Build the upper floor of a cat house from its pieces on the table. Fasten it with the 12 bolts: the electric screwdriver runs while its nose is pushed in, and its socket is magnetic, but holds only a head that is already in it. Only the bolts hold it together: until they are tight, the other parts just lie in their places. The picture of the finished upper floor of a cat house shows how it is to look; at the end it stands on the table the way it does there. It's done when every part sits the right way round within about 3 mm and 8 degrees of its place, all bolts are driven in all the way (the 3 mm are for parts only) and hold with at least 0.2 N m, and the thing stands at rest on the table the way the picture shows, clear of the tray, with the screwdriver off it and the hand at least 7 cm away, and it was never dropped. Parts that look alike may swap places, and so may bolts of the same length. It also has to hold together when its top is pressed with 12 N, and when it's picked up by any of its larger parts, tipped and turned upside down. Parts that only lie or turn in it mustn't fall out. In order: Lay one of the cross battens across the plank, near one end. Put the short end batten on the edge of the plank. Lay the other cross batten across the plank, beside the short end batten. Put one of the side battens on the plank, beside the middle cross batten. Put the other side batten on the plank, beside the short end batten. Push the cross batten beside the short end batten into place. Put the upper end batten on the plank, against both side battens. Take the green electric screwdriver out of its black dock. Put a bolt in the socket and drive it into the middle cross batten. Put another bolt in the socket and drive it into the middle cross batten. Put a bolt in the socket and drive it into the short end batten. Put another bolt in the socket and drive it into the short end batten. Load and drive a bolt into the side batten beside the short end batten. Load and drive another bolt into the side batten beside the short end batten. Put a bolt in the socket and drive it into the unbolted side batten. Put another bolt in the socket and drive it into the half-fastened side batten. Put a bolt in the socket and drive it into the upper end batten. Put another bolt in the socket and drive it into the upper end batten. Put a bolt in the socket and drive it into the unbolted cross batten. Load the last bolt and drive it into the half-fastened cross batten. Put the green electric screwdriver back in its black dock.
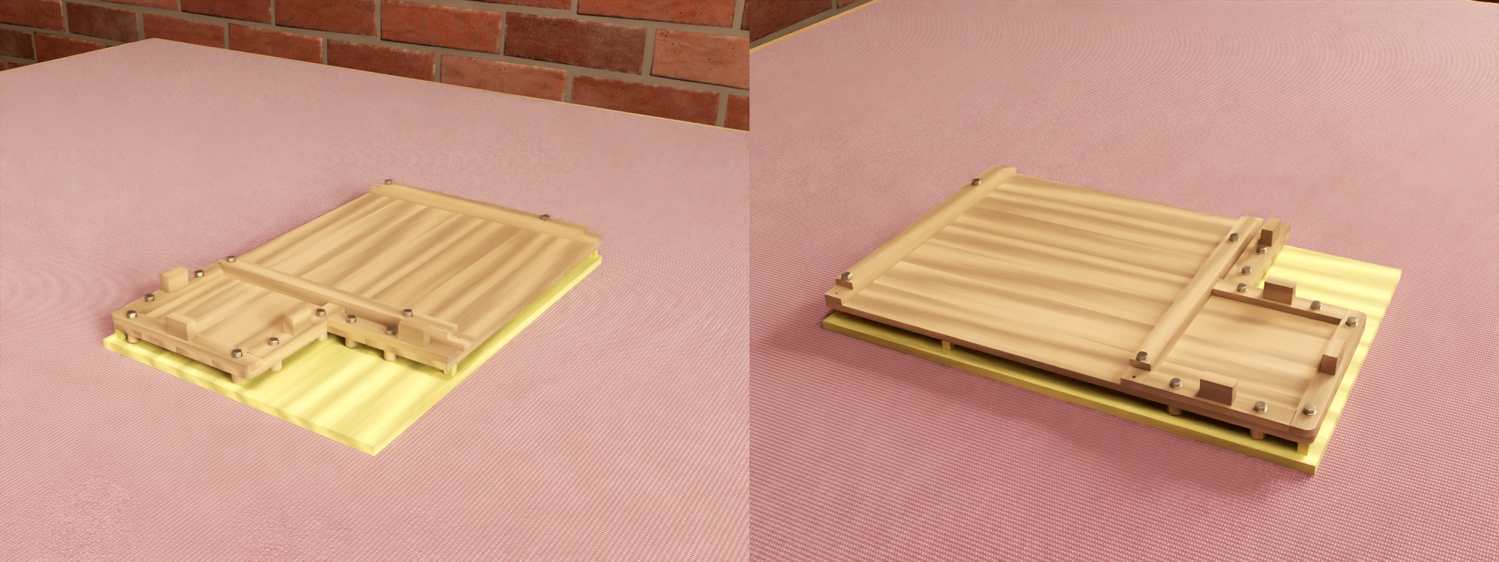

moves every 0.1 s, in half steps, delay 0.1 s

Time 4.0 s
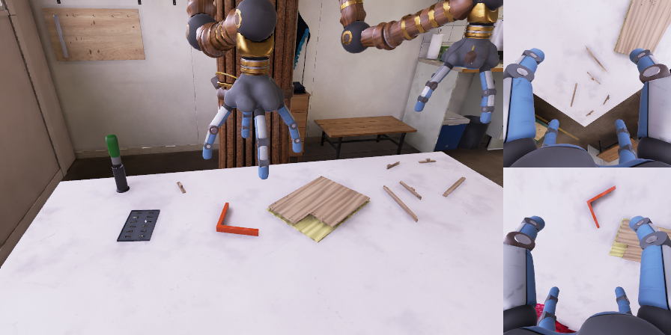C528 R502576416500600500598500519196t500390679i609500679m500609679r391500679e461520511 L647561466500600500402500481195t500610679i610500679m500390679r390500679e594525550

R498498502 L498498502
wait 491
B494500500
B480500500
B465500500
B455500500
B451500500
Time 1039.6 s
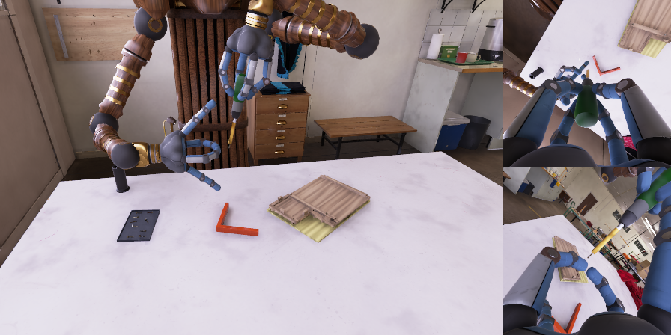C528 R474601467598501520520496402005t500488663i646500657m500512663r358500661e351610542 L492557471477597494594524523029t500526678i525501678m501476678r476500678e592526525

R462512486455488513500 L533520488500500496500t504472483
R466514484443484516500r497500497e473458453 L548530483501500494500t504472483i457500470
R468516483438482519500r497500497 L558540482501500494500t504472482i457500469
R470516483436480519500r497500497e475454454 L567550483499500494500t504472483
R470516487437476517500r494500494 L573552482499500492500t504472483
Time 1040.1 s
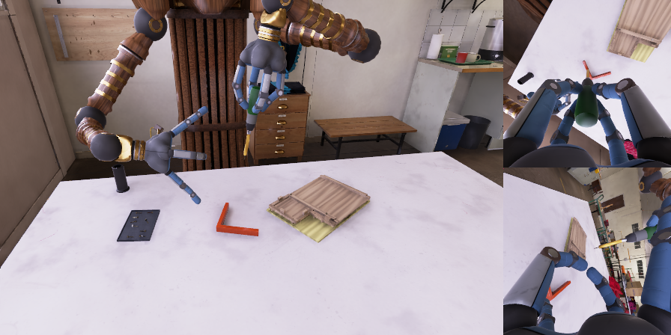C528 R464606463593526527536454419005t500488663i646500658m500512663r361500663e344601533 L504566466481598495595519523029t500525678i525500678m500476678r476501678e595529529

R470516487441474516500 L578546480501500490500t504472483e523512526
R470518487446472518500e483452456 L578542478501500492500t504472483
R470518485446466518500 L574542476501500492500t504472482
R470520485444462518500 L570544476501500492500t504472483
R470522487446462518500e490454461 L572548474501500492500t504472483
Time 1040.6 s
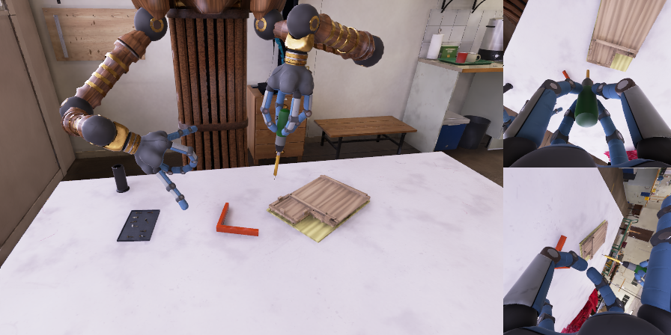C528 R455613458578556529562428469005t500488663i646500658m500512663r360500663e338589522 L526580460489599497597512522029t500525678i525500678m500476678r476501678e602534536

R470520487448460518500 L572550474501500490500t504472483
R472516487452458519500 L570548474501500490500t504472483e503506506
R476516486456456519500 L564544477501500492500t504472483
R474520487458452519500 L554536480501500494500t504472483
R472522487460450520500e500452460 L541530486t504472483
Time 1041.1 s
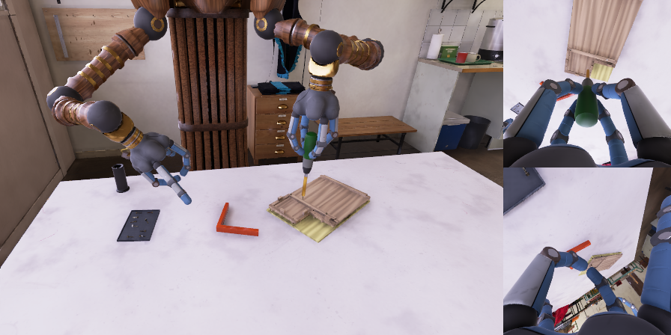C528 R446620454556579524573439532005t500488663i646500658m500512663r360500663e336577513 L545594452496600500597504522029t500525678i525500678m500476678r476501678e604538540

R468520487460448522500 L529522491t504472483e500504500
R466520487462446522500 L522516496t504472483
R468520485466444524500 L516512498t504472483
R470520485471444525500 L512510499t504472483r531499481
R472520485474444525500 L508504499t504472483
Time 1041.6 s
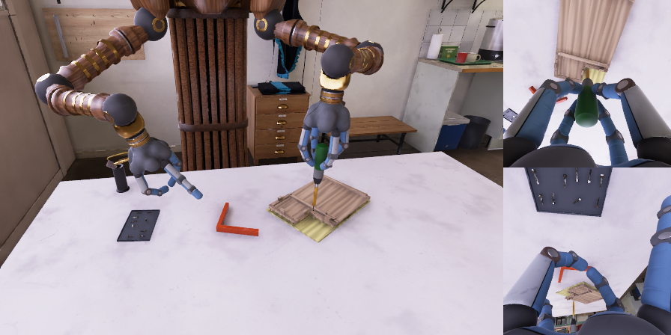C528 R437627449527595515550473582005t500488663i646500658m500512663r360500663e336565505 L552601450497600500597503522029t500525678i525500678m500476678r476501678e605540541

R470522485478448524500e515456466 L504500502t504472483
R466526485480452522500 L500498504500500498500t504472482
R460532482482458520500 Lt504472482
R453544479487470513500 L498494502t504472483
R451552477493484507500 Lt504472483
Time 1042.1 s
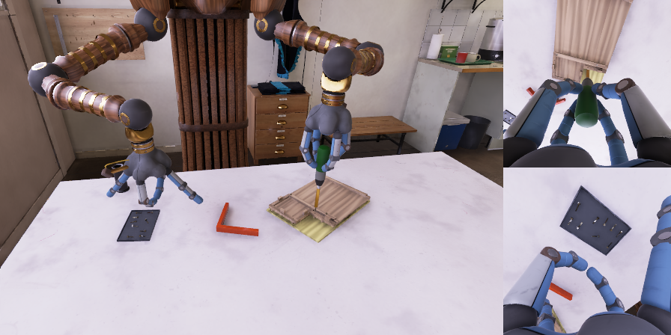C528 R426636443502600503509497600005t500488663i646500658m500512663r360500663e337555498 L553602450498600500597502522029t500525678i525500678m500476678r476500678e605540542

R451552477496494502500 Lt504472483
R457544478 Lt504472482
R470532485e500506504 Lt504472482
R483518492 Lt504472483
R492506499 Lt504472483
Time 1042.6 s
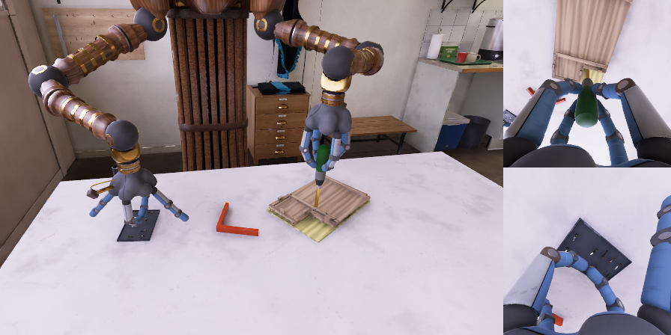C528 R415648437501600501504499600005t500488663i646500658m500512663r360500663e335558501 L553602449498600500597502522029t500525678i525500678m500476678r476500678e605540542

Lt504472483
Lt504472482
R500498502 Lt504472482
Lt504472483
Lt504472483
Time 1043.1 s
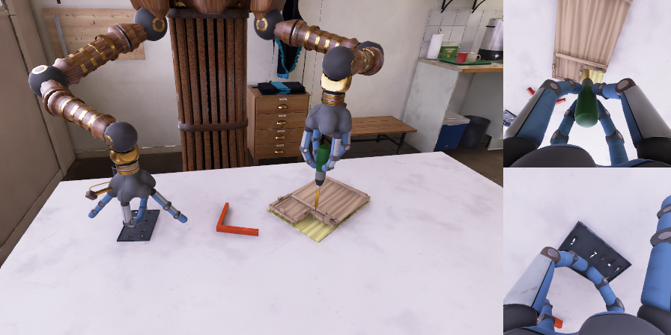C528 R415648437500600501505499600005t500488663i646500658m500512663r360500663e335558502 L553602449498600500597502522029t500525678i525500678m500476678r476500678e605540542

Lt504472483
Lt504472482i457501469
Lt504472482
Lt504472483i458501470
Lt504472483
Lt504472483
Lt504472483
Lt504472483
Lt504472483
Lt504472483
Lt504472483
Lt504472483
Lt504472483
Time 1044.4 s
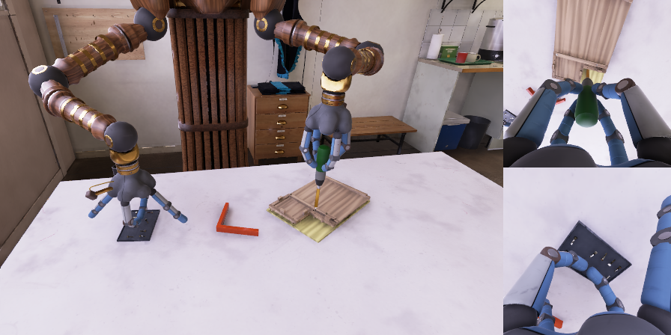C528 R415648437500600501505499600005t500488663i646500658m500512663r360500663e335558502 L553602449498600500597502522029t500525678i525501678m500476678r476500678e605540542

Lt504472483
Lt504472483
Lt504472483
Lt504472483
Lt504472483i457500470
Lt504472483
Lt504472483
Lt504472482i458500470m501538473r531499480
Lt504472482
Lt504472482
Lt504472482
Lt504472483
Lt504472483
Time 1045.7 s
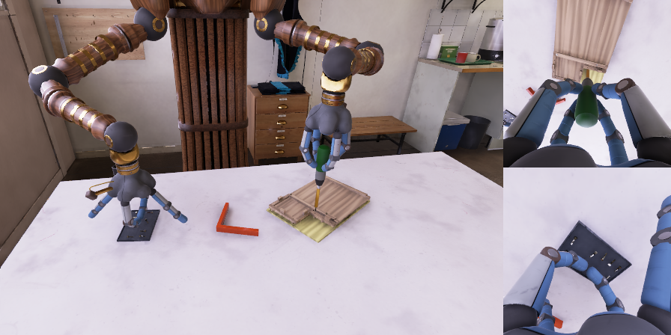C528 R415648437500600501505499600005t500488663i646500658m500512663r360500663e335558502 L553602449498600500597502522029t500525678i525501678m501476678r476500678e605540542

Lt504472483
Lt504472483
Lt504472483
Lt504472483
Lt504472483
Lt504472483
Lt504472483
Lt504472483
Lt504472483
Lt504472483
Lt504472483
Lt504472483
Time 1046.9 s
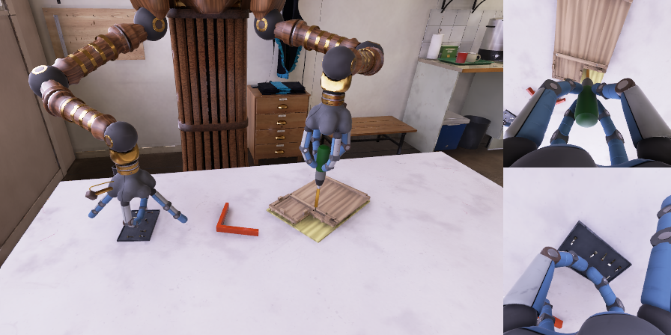C528 R415648437500600501505499600005t500488663i646500658m500512663r360500663e335558502 L553602449498600500597502522029t500525678i525501678m501476678r476500678e605540542

Lt504472483
Lt504472483
Lt504472483
Lt504472483
Lt504472483
Lt504472483
Lt504472483
Lt504472483
Lt504472483
Lt504472483
Lt504472483
Lt504472483
Lt504472483
Lt504472483
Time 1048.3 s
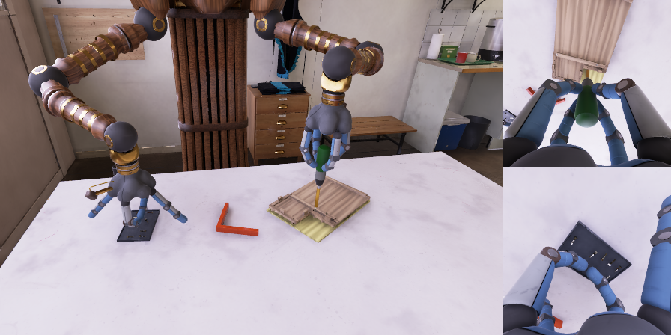C528 R415648437500600501505499600005t500488663i646500658m500512663r360500663e335558502 L553602449498600500597502522029t500525678i525501678m501476678r476500678e605540542

Lt504472483
Lt504472483
Lt504472483
Lt504472483
Lt504473483
Lt504473483
Lt504472483
Lt504472483
Lt504473483
Lt504473483
Lt504473483
Lt504472483
Lt504472483
Lt504473483
Lt504473483
Lt504473483
Lt504473483
Lt504473483
Lt504473483
Lt504473483
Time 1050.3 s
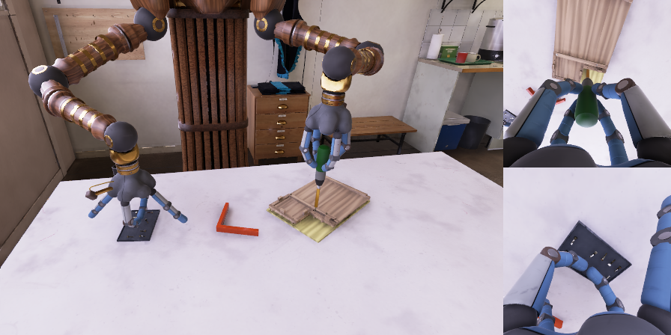C528 R415648437500600501505499600005t500488663i646500658m500512663r360500663e335558502 L553602449498600500597502522029t500525678i525501678m501476678r476500678e605540542

Lt504473483r531500480
Lt504473483
Lt504473483
Lt504473483
Lt504473483
Lt504473483
Lt504473483
Lt504473483
Lt504473483
Lt504473483
Lt504473483
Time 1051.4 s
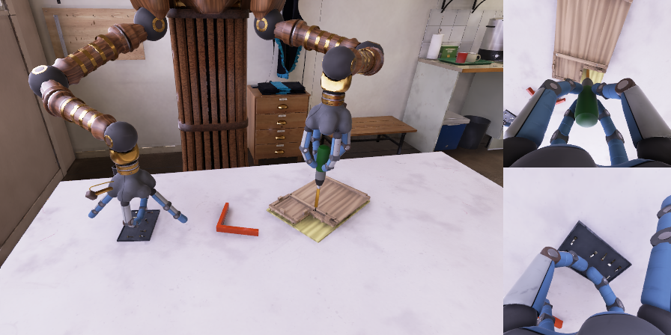C528 R415648437500600501505499600005t500488663i646500658m500512663r360500663e335558502 L553602449498600500597502522029t500525678i525501678m500476678r476501678e605540542

Lt504473483
Lt504473483
Lt504473483
Lt504473483
Lt504473483
Lt504473483
Lt504473483
Lt504473483
Lt504473483
Lt504473483
Lt504473483
Lt504473483
Lt504473483
Lt504473483
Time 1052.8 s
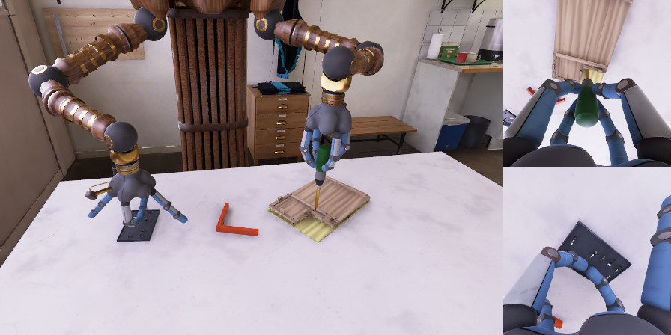C528 R415648437500600501505499600005t500488663i646500658m500512663r360500663e335558502 L553602449498600500597502522029t500525678i525501678m500476678r476501678e605540542

Lt504473483
Lt504473483
Lt504473483
Lt504473483
Lt504473483
Lt504473483
Lt504473483
Lt504473483
Lt504473483
Lt504473483
Lt504473483
Lt504473483
Lt504473483
Lt504473483
Lt504473483
Lt504473483
Lt504473483
Lt504473483r532499479
Lt504473483
Lt504473483
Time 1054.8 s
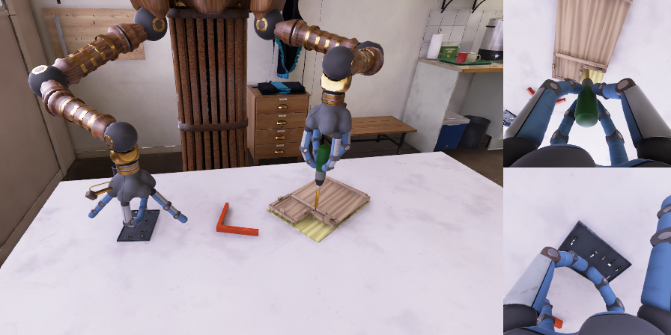C528 R415648437500600501505499600005t500488663i646500658m500512663r360500663e335558502 L553602449498600500597502522029t500525678i525501678m501476678r476500678e605540542

Lt504473483i458500471
Lt504473483
Lt504473483
Lt504473484
Lt504473483
Lt504473483
L501498506t504473483
L501502510t504473483
L501504510t504473483
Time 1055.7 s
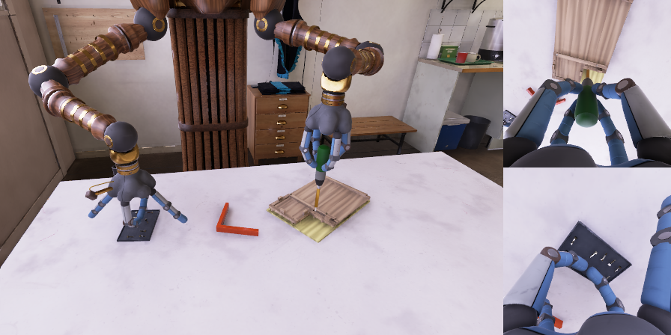C528 R415648437500600501505499600005t500488663i646500658m500512663r360500663e335558502 L554602450498600500597502522029t500525678i525501678m501476678r476500678e605540542

L501504506t504473483
L500506502t504473483
L500506502t504473483
L498504502t504473483
L500502502t504473483
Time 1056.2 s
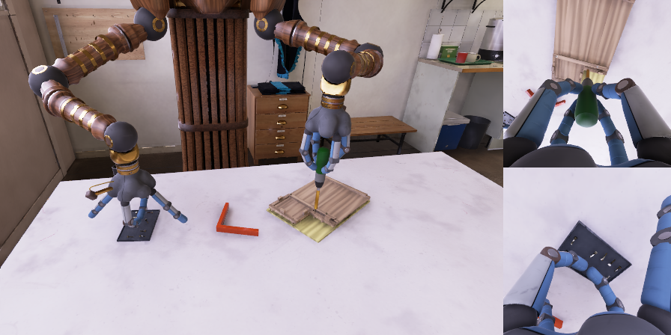C528 R415648437500600501505499600005t500488663i646500658m500512663r360500663e335558502 L554604451498600500597503522029t500525678i525501678m501476678r476500678e605542543

R500498502 L500500502t504473483
Lt504473484
Lt504473483
Lt504473483i458499471
Lt504473483
Lt504473484
Lt504473484
Lt504473483
Lt504473483
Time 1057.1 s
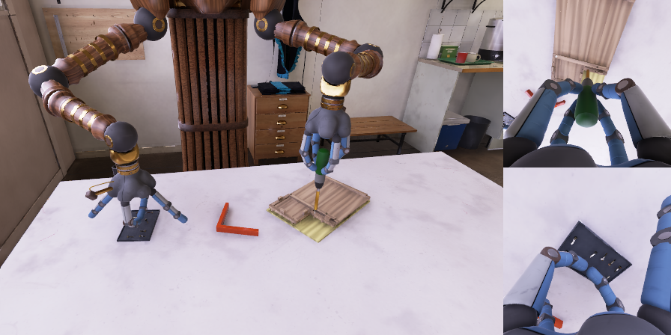C528 R415648437500600501505499600005t500488663i646500658m500512663r360500663e335558502 L554605451498600500597502522029t500525678i525501678m501476678r476500678e605542543

Lt504473483r532500479
Lt504473483
Lt504473483
Lt504473483
Lt504473483
Lt504473483
Lt504473483
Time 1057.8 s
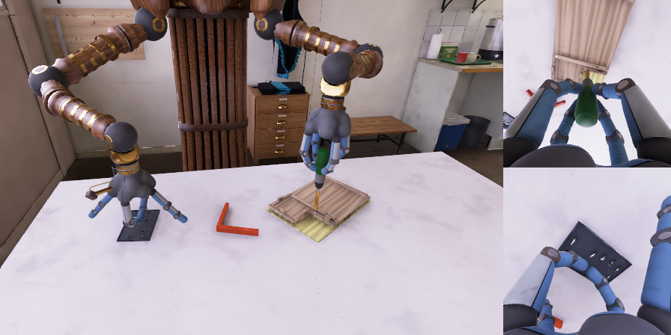C528 R415648437500600501505499600005t500488663i646500658m500512663r360500663e335558502 L554605451498600500597502522029t500525678i525501678m501476678r476500678e605542543

Lt504473483
Lt504473483
Lt504473483
Lt504473483
Lt504473483
Lt504473483
Lt504473483
Lt504473483
Lt504473483
Lt504473483
Lt504473483
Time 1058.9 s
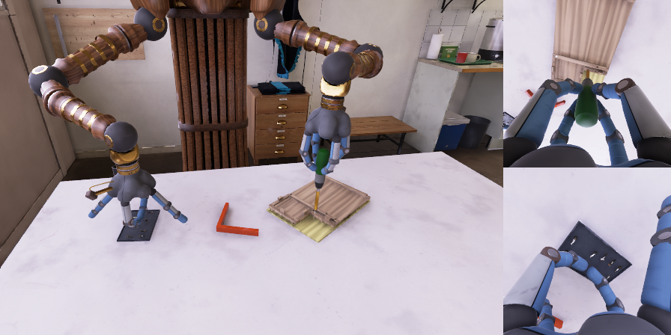C528 R415648437500600501505499600005t500488663i646500658m500512663r360500663e335558502 L554605451498600500597502522029t500525678i525501678m501476678r476500678e605542543

Lt504473483
Lt504473483
Lt504473483
Lt504473483
Lt504473483
Lt504473483
Lt504473483
Lt504473483
Lt504473483
Lt504473483i458499470
Lt504473483
Lt504473484
Lt504473484
Lt504473484
Lt504473483
Lt504473483
Lt504473483
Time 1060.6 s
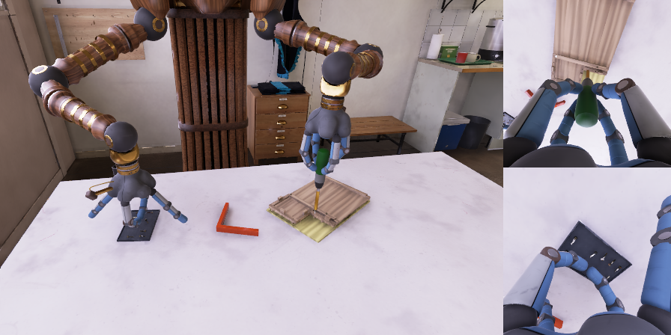C528 R415648437500600501505499600005t500488663i646500658m500512663r360500663e335558502 L554605451498600500597502522029t500525678i525501678m501476678r476500678e605542543

Lt504473484
Lt504473484
Lt504473483
Lt504473483
Lt504473483
Lt504473484
Lt504473484
Lt504473483
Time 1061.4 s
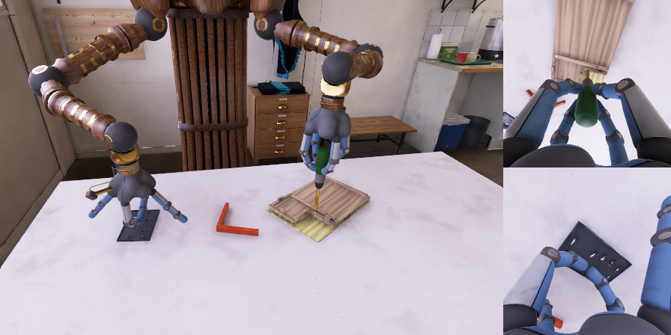C528 R415648437500600501505499600005t500488663i646500658m500512663r360500663e335558502 L554605451498600500597502522029t500525678i525500678m501476678r476500678e605542543

Lt504473483
Lt504473483
Lt504473484
Lt504473484
Lt504473484
Lt504473483
Lt504473483
Lt504473484
Lt504473484
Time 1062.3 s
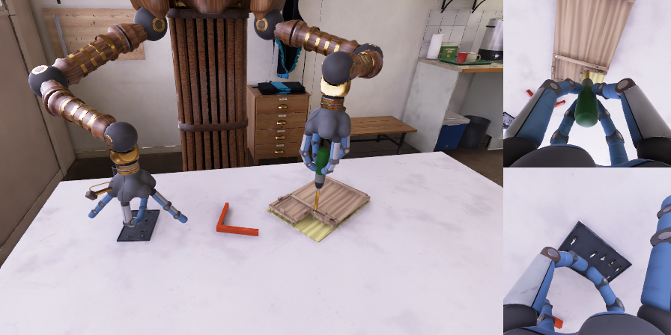C528 R415648437500600501505499600005t500488663i646500658m500512663r360500663e335558502 L554605451498600500597502522029t500525678i525500678m501476678r476500678e605542543

Lt504473484
Lt504473483
Lt504473483
Lt504473484
Lt504473484
Lt504473484
Lt504473483
Lt504473483
Lt504473484
Lt504473484
Lt504473484
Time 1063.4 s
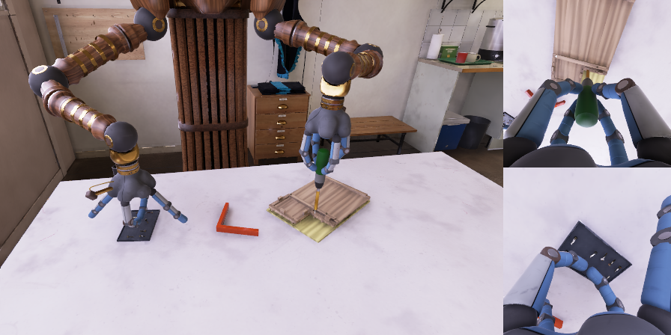C528 R415648437500600501505499600005t500488663i646500658m500512663r360500663e335558502 L554605451498600500597502522029t500525678i525500678m501476678r476500678e605542543

Lt504473484
Lt504473484
Lt504473483r532499479
Lt504473483
Lt504473484
Lt504473484
Lt504473484
Lt504473484
Lt504473484
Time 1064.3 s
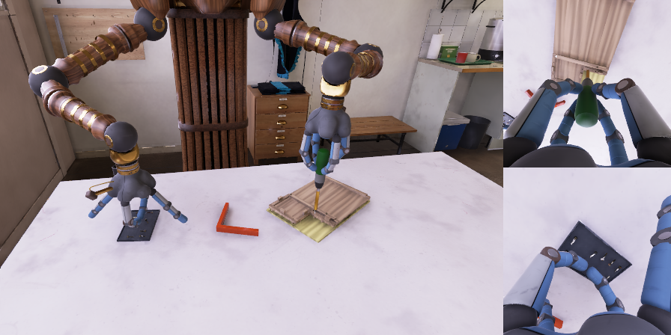C528 R415648437500600501505499600005t500488663i646500658m500512663r360500663e335558502 L554605451498600500597502522029t500525678i525501678m501476678r476500678e605542543

Lt504473484
Lt504473484
Lt504473484
Lt504473484
Lt504473484
Lt504473484
Lt504473484
Lt504473484
Lt504473484
Lt504473484
Lt504473484
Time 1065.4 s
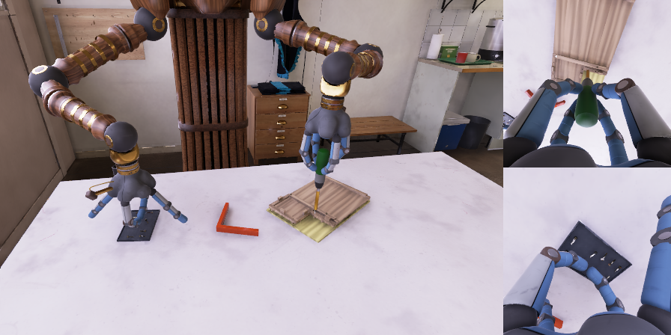C528 R415648437500600501505499600005t500488663i646500658m500512663r360500663e335558502 L554605451498600500597502522029t500525678i525501678m501476678r476500678e605542543

Lt504473484
Lt504473484
Lt504473484
Lt504473484
Lt504473484
Lt504473484
L500502502t504473484
L500504502t504473484
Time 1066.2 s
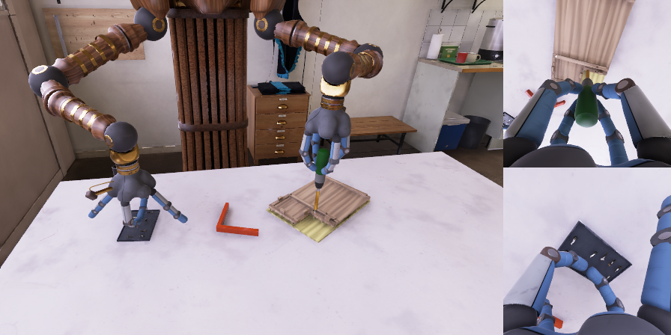C528 R415648437500600501505499600005t500488663i646500658m500512663r360500663e335558502 L554605450498600499597502522029t500525678i525500678m501476678r476500678e605542543

L498506504t504473484i459500471
L498506502t504473483
L500506502t504473484
Lt504473484
Lt504473484i458499471r532500479
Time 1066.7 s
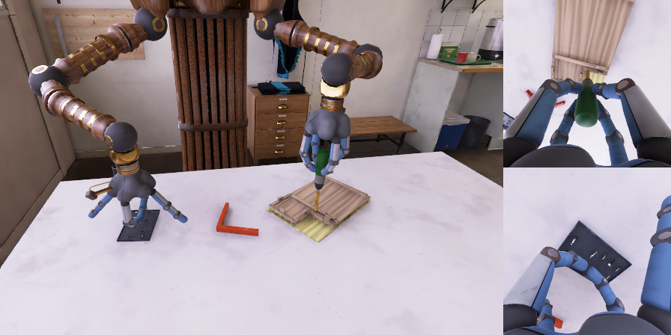C528 R415649437501600501505499600005t500488663i646500658m500512663r360500663e335558502 L554606451498600500597502522029t500525678i525501678m501476678r476500678e605543543

L500498502t504473484m500538473
L498500504t504473484
L498502504t504473483i458499470
L500500502t504473483
L500502502t504473484
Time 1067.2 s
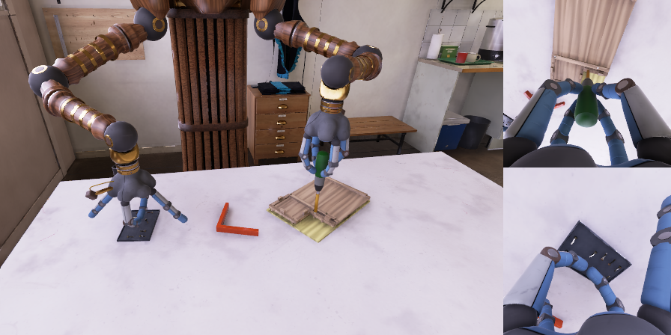C528 R415648437500600500505500600005t500488663i646500658m500512663r360500663e335558502 L554607451498600499597502522029t500525678i525501678m501476678r476500678e605544543

L500504502t504473483
Lt504473484
Lt504473484
Lt504473484
Lt504473484e464598498
L498504502t504473484
R496502502 L498508504t504473484
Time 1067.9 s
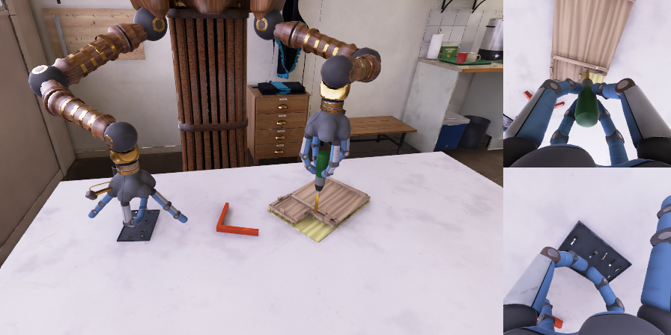C528 R415648437501600500505500600005t500488663i646500658m500512663r360500663e335558502 L554607450498600499598502522029t500525678i525501678m500476678r476500678e603551543

R490506503 L500504502t504473484
R488512503 Lt504473483
R488514501500498500500 L500506502t504473483
R490514501 L500508502t504473484
R496514502 L500508504t504473484
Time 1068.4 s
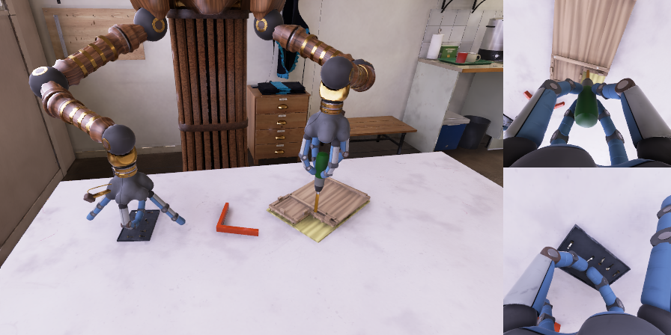C528 R413651437501600501504499600005t500488663i646500658m500512663r360500663e334559503 L554608450498600499597502522029t500525678i525500678m501476678r476500678e601556543

R500510502 Lt504473484i458499471
R500508502 L500508504t504473484
R500506502 Lt504473484
Lt504473484
R502500500 L500508502t504473484
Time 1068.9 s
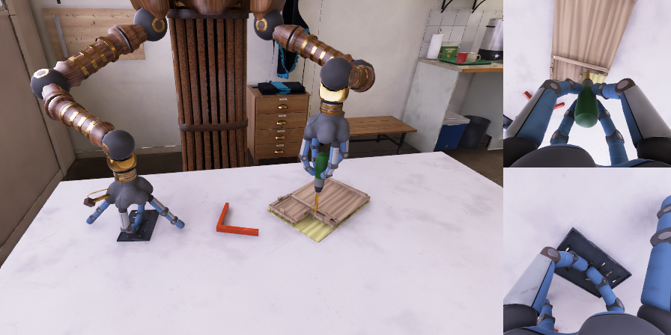C528 R412654437501600501504499600005t500488663i646500658m500512663r360500663e334561503 L554609451498600499597502522029t500525678i525500678m500476678r476500678e601556544

Lt504473484
Lt504473484i459500471
Lt504473484
Lt504473484
L500508504t504473484i458499471
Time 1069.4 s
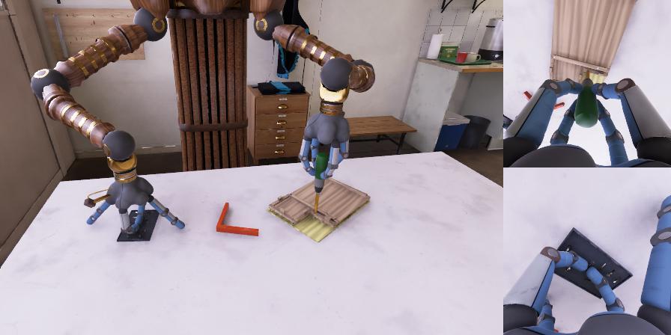C528 R412655437500600501504499600005t500488663i646500658m500512663r360500663e334561503 L554609450498600499597502522029t500525678i525500678m501476678r476500678e601556544

R500500502 Lt504473484
R500502502t500501500m500499500 L500508502t504473484
R500502502t500505500m500495500 Lt504473484
Lt504473484
Rt500504500m500495500 Lt504473484
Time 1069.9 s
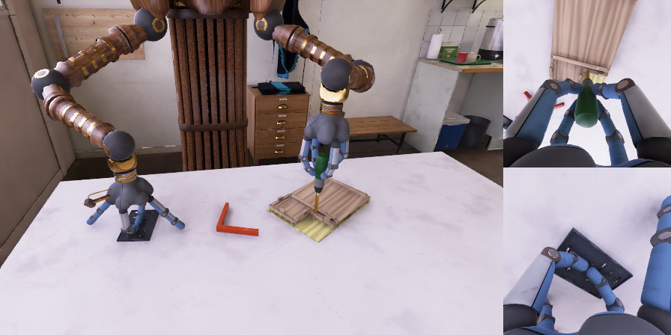C528 R412655437500600501504499600001t500490663i646500658m500511663r360500663e334561503 L554609450498600499597502522029t500525678i525500678m500476678r476500678e601556543

Rt500501499m500497498r495500495 Lt504473484
Rt500504497i497500503m500494496r497500498 Lt504473484
Ri493500506r501500500 L500508504t504473484
Rt500504497i492500507m500494496r503500503 Lt504473484
Rt500505497i492500506m500493495r507500506 Lt504473484
